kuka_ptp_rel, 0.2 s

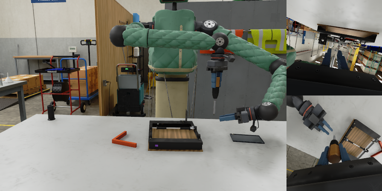R joints 85 9 -93 94 -96 87 -141, 707 204 282, 1 0 -100, 71 -70 1, 31. L joints 46 53 -70 86 145 -69 76, 712 243 113, -25 -93 -27, 97 -26 0, 20. Torso joints 786. Camera 1870 -37 475, -97 -10 -21, -10 99 0

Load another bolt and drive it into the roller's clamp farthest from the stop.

R: PTP_REL {A1 0.01, A2 3.14, A3 0.32, A4 3.34, A5 -0.55, A6 0.16, A7 10.71}
R: GRIP(20.7)
L: PTP_REL {A1 3.55, A2 4.01, A3 -3.32, A4 5.94, A5 -10.08, A6 4.27, A7 6.58}
L: GRIP(24.9)
